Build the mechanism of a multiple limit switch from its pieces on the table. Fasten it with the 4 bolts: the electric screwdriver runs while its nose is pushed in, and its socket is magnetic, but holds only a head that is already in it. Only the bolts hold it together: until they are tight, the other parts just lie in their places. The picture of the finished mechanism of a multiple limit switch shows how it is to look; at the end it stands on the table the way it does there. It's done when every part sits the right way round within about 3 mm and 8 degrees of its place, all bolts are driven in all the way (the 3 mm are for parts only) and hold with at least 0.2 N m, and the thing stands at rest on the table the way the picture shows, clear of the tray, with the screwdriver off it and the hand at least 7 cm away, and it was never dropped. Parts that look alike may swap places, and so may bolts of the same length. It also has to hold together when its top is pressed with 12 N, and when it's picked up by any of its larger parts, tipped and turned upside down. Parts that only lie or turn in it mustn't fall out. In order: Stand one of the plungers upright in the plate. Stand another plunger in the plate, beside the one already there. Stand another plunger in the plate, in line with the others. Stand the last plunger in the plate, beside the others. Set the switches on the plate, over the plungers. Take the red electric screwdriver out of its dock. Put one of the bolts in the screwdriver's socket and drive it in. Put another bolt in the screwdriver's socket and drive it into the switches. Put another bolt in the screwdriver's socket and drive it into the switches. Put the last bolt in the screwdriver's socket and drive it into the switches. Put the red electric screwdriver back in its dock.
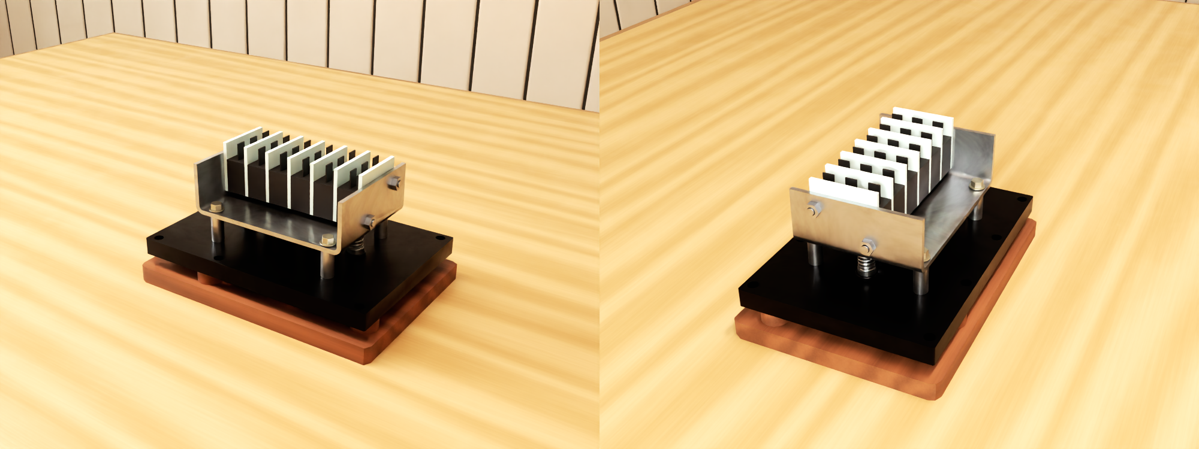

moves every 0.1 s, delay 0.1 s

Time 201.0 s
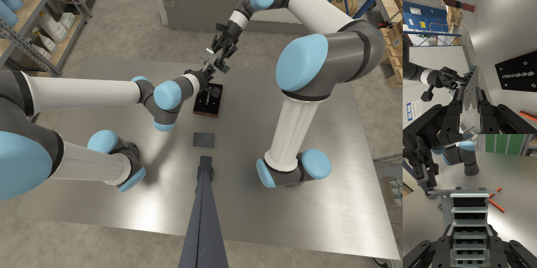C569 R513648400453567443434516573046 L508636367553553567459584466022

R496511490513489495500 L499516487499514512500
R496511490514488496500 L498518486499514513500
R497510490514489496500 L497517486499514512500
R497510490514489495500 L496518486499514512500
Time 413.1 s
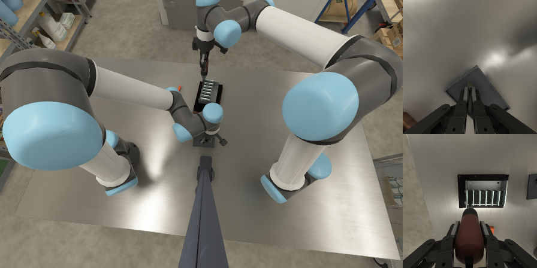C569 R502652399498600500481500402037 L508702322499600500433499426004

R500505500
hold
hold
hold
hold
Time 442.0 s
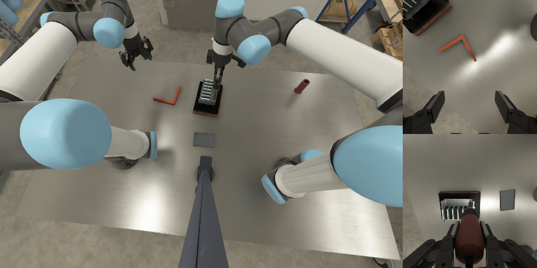C569 R516643371498600500480500402037 L429646395499600499429499429085

L500500500
hold
hold
hold
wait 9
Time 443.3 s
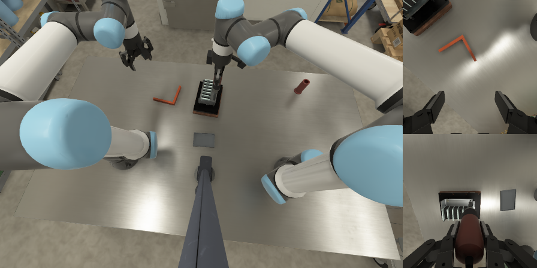C569 R516643371498600500480500402037 L429646395499600499429499429085

hold
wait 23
R500501500
R500503500
R501505499
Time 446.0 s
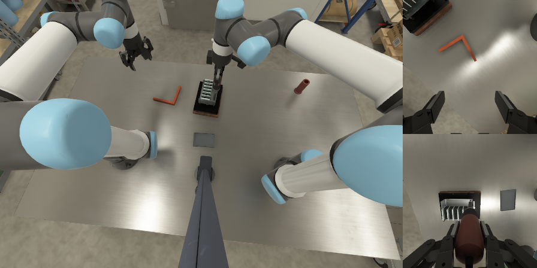C569 R516643371498600500480500402037 L429646395499600499429499429085

R501505499
R501504500
R500503500
R500504500
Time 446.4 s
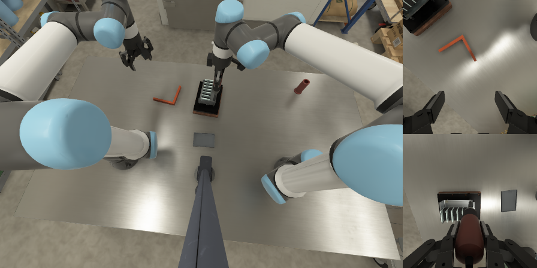C569 R516646371498600500480500402037 L429646395499600499429499429085

R500504500
R500504500
R500504500
R500504500
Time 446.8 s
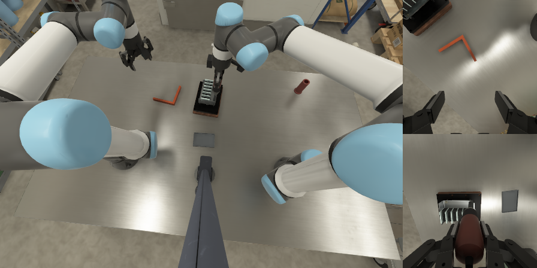C569 R516648371498600500480500402037 L429646395499600499429499429085

R500504500
R500503500
R500499500
hold
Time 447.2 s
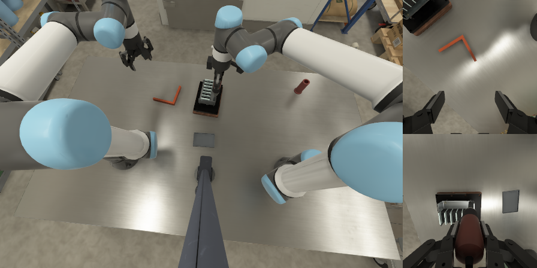C569 R516649371497600500480499402037 L429646395499600499429499429085

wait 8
R500501500
R500503500
R500504500
R500504500
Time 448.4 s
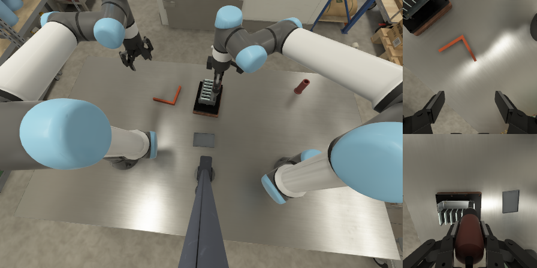C569 R516650371498600500480500402037 L429646395499600499429499429085

R500504500
R500505500
hold
R500504500
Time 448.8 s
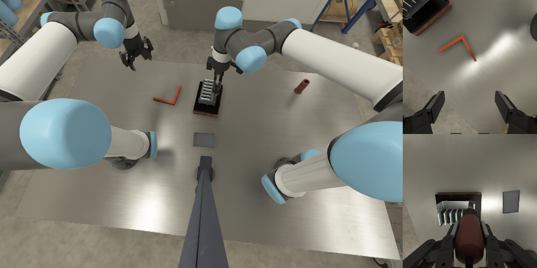C569 R516650371498600500480499402037 L429646395499600499429499429085

R500505500
hold
hold
R500505500
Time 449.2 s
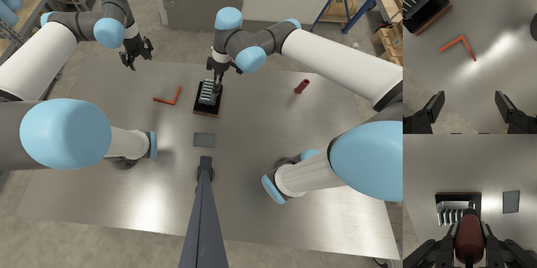C569 R516651371498600500480499402037 L429646395499600499429499429085

hold
hold
R500505500
hold
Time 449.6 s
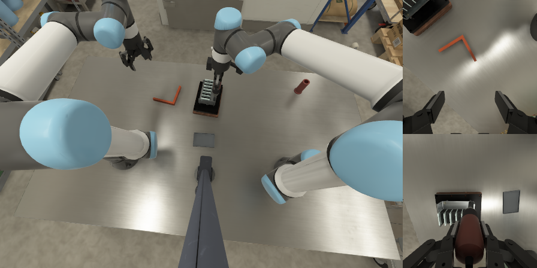C569 R516651371498600500480499402037 L429646395499600499429499429085

R500505500
hold
hold
R501505500
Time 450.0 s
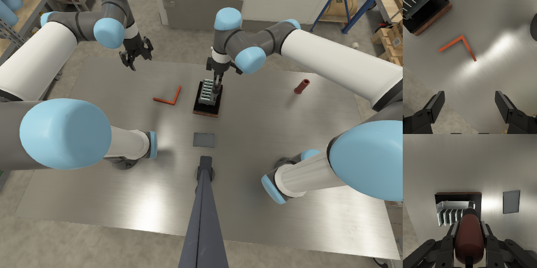C569 R516651371498600500480499402037 L429646395499600499429499429085

hold
R500505500
R500505500
hold
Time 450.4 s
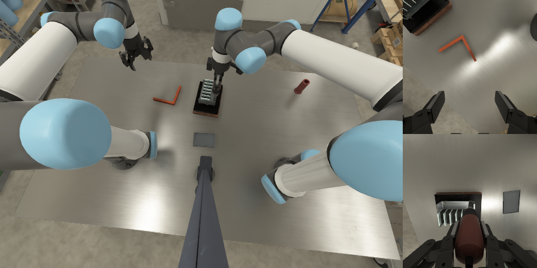C569 R516651371498600500480499402037 L429646395499600499429499429085

R500505500
R500506500
hold
hold
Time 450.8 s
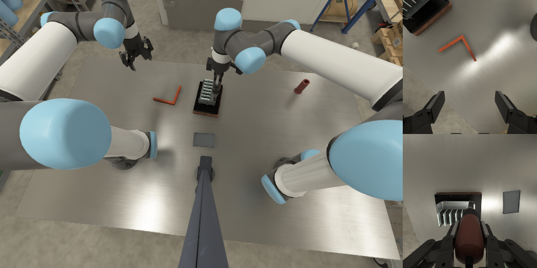C569 R516651371498600500480499402037 L429646395499600499429499429085

hold
hold
hold
hold
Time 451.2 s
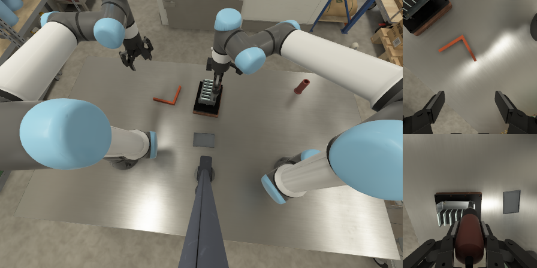C569 R516652371498600500480499402037 L429646395499600499429499429085

hold
hold
R500505500
hold
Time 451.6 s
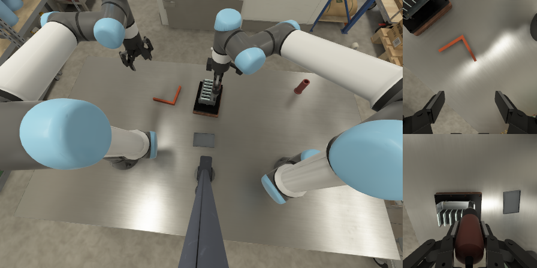C569 R516652371498600500480499402037 L429646395499600499429499429085

R500505500
hold
R501505500
hold
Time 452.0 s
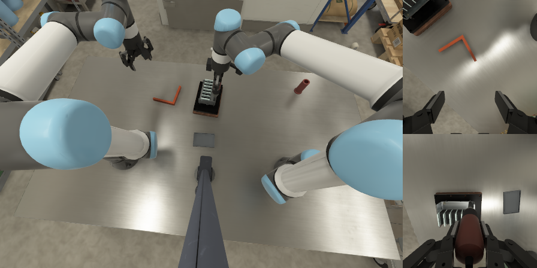C569 R516652371498600500480499402037 L429646395499600499429499429085

R500505500
hold
hold
hold
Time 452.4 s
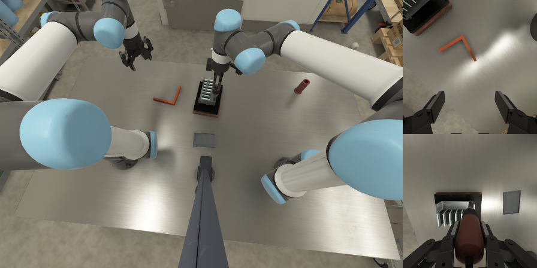C569 R516652371498600500481499402037 L429646395499600499429499429085

hold
hold
hold
hold
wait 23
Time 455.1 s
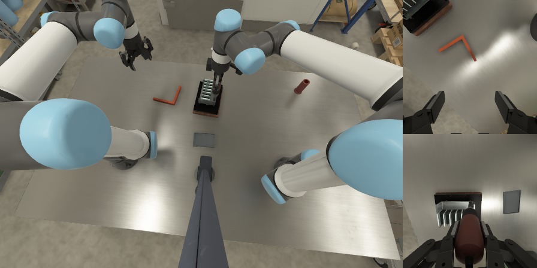C569 R516652371498600500480499402037 L429646395499600499429499429085

hold
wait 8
R500503500
R500500500
R500497500
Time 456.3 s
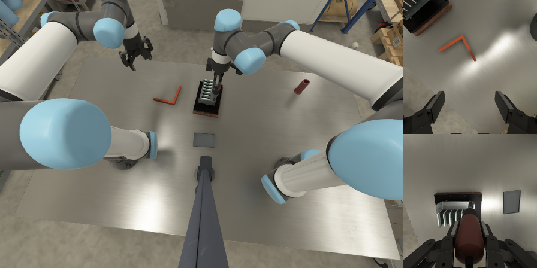C569 R516652371498600500480499402037 L429646395499600499429499429085

R501495500
R501488501
R500477501
R502468501
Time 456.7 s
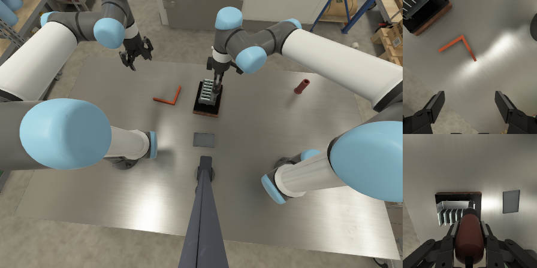C569 R516648371497600500480500402037 L429646395499600499429499429085

R507463502
R520469504
R535486507
R546497509500501500500
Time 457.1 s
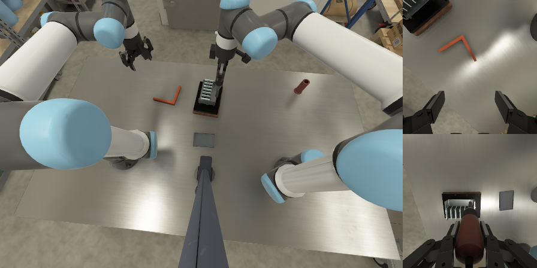C569 R522635372497600500480500402037 L429646395499600499429499429085

R549499509
R548498509500501499500
R548500510500501499500
R549501510
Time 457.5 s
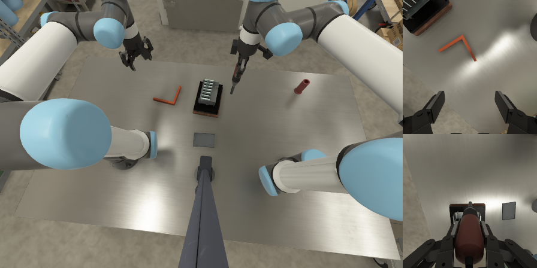C569 R543635376497600500479500402037 L429646395499600499429499429085

R550500510500501499500
R549498511
R548498513500501499500
R548497514
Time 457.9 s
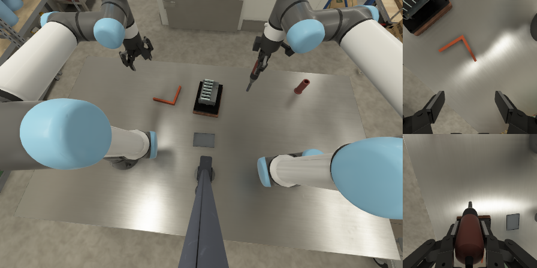C569 R564636381497600501478500402037 L429646395499600499429499429085

R546497513500501499500
R546497512
R547498511500501499500
R548498511
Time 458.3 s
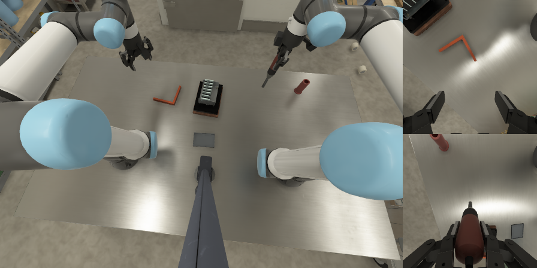C569 R584635387497600501477500403037 L429646395499600499429499429085

R549499511500501499500
R551499512
R550500513500501500500
R548499513500501500500
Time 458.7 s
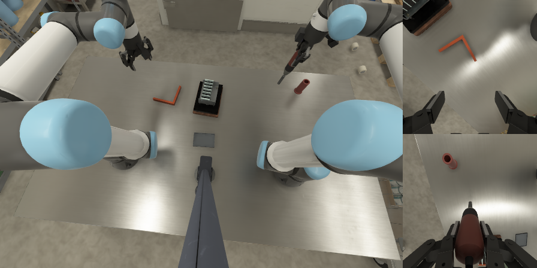C569 R606635391497600501476500403037 L429646395499600499429499429085

R548498511500501499500
R547498510500501499500
R547499511
R546502512500501499500
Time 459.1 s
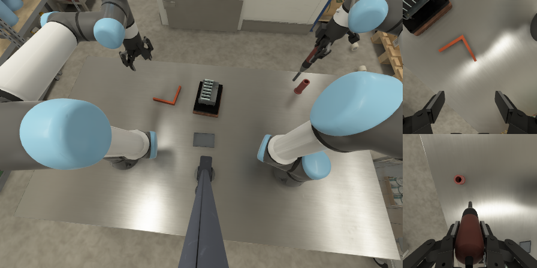C569 R627635396497600501474500403037 L429646395499600499429499429085

R545504512
R535509509
R522515505500501500500
R510518502
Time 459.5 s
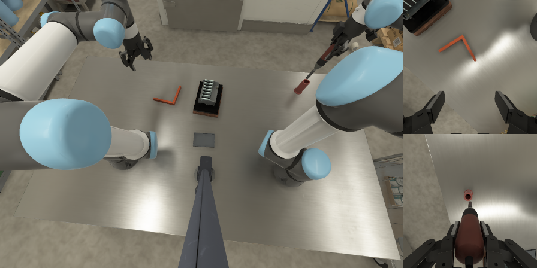C569 R643638401497600501473500404037 L429646395499600499429499429085

R504516500
R501510500
hold
hold
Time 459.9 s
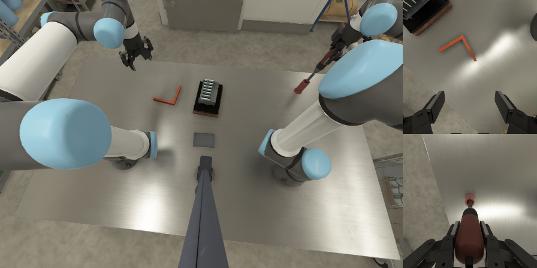C569 R646644401497600501473500404037 L429646395499600499429499429085

hold
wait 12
R500499500
R500502501
R501507502
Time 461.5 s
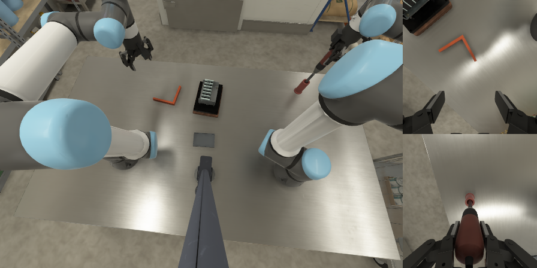C569 R645644401497600501473500404037 L429646395499600499429499429085

R501514501
R501519500
R500521500
R500522500
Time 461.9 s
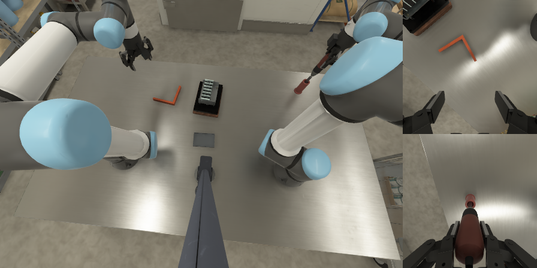C569 R646654402497600501473500404037 L429646395499600499429499429085

R500521500
R500520500
R500516500
R500512500
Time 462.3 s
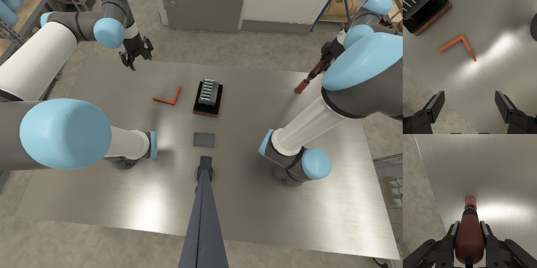C569 R646661402497600501473500404037 L429646395499600499429499429085

R500509500
R500508500
R500505500
hold
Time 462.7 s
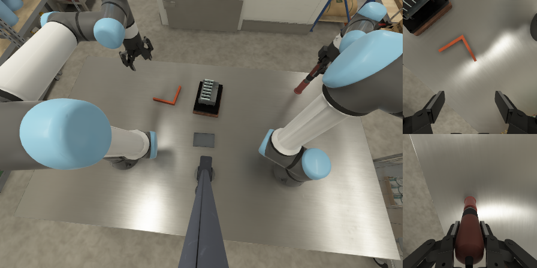C569 R646665401496600500473499404037 L429646395499600499429499429085

hold
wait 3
R501501501501500499523
hold
hold
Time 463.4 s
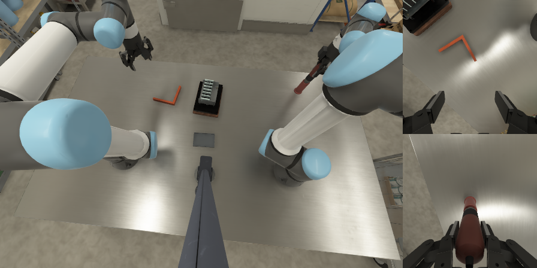C569 R646665402497600500473500404061 L429646395499600499429499429085

hold
R500497499
R499489498
R499480498
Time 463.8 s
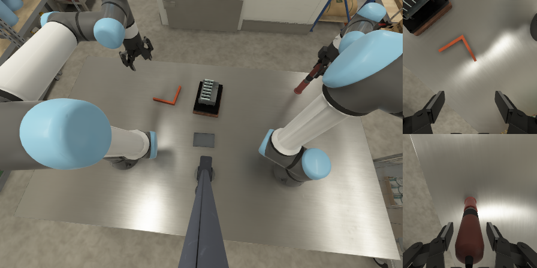C569 R646663401497600501473500404060 L429646395499600499429499429085

R500470499
R500466501
R500467502
R500474501
